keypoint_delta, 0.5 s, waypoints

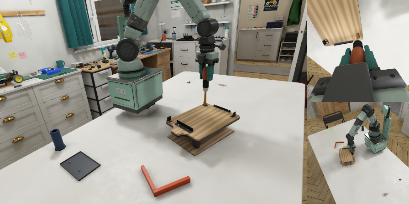R 231 279 862, 0 100 0, -57 0 82, 34. Camera 517, -3 41 91, 100 8 0

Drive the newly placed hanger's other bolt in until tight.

R501499501492499506503499489
